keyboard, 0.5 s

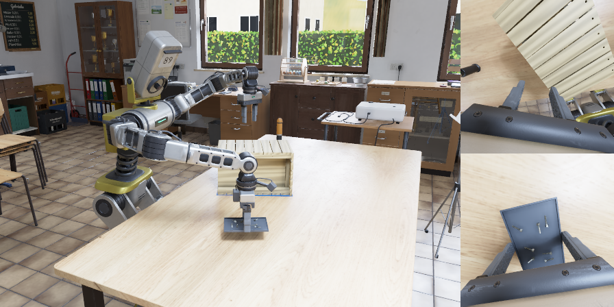R 51 604 1197, 0 100 0, 1 0 -100, 96. L 86 372 1757, -1 100 0, -77 0 -64, 50. Base. Camera 662, 0 29 96, 100 0 0

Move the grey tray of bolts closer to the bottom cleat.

R> a44 r12 w65 e10 x10
